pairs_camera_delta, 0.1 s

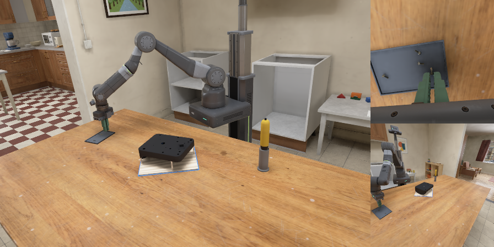R -460 31 1504, 3 91 41, 50 -37 78, 6. Base. Camera 630, -8 -91 -40

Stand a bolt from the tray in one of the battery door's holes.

position x=+12 y=-17 z=-19 rotation rx=-4.3 ry=+2.7 rz=-4.1 grip=-2
